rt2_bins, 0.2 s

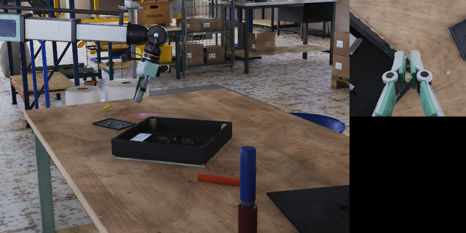R 661 -353 143, -35 3 -94, 1 100 3, 6. Base. Camera 25 -2271 583, 36 90 -25, 92 -38 -2

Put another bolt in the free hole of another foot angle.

0 130 120 128 129 121 102 254 128 128 128
